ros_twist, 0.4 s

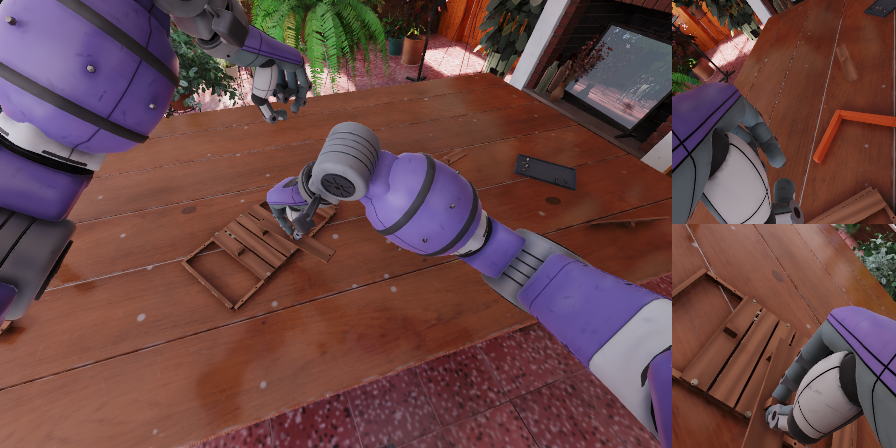R 497 -35 90, 0 0 -100, 81 59 0, 0, tips 15 38 123, 17 56 125, 7 45 62, -10 43 56. L 597 -68 257, 4 -5 -100, -58 81 -6, 4, tips 17 -33 106, 18 -61 108, 6 -43 74, -10 -40 66. Base. Head -17 50. Camera 179 -23 478, 62 -18 -77, -29 -96 0

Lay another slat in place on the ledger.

right_twist: {linear: {x: 0.000, y: 0.000, z: 0.000}, angular: {x: 0.00, y: 0.00, z: 0.00}}
right_gripper: {position: 0.000}
right_thumb: {thumb_x: 0.002, thumb_y: 0.000, thumb_z: 0.003}
right_index: {index_x: 0.000, index_y: 0.000, index_z: 0.000}
right_middle: {middle_x: 0.000, middle_y: 0.000, middle_z: 0.000}
right_ring: {ring_x: 0.000, ring_y: 0.000, ring_z: 0.000}
left_twist: {linear: {x: 0.000, y: 0.000, z: 0.000}, angular: {x: 0.00, y: 0.00, z: 0.00}}
left_gripper: {position: 0.004}
left_thumb: {thumb_x: 0.000, thumb_y: 0.000, thumb_z: 0.000}
left_index: {index_x: 0.000, index_y: 0.000, index_z: 0.000}
left_middle: {middle_x: 0.000, middle_y: 0.000, middle_z: 0.000}
left_ring: {ring_x: 0.000, ring_y: 0.000, ring_z: 0.000}
cmd_vel: {linear: {x: 0.001, y: 0.160}, angular: {z: 0.004}}
head: {pan: 0.00, tilt: 0.00}
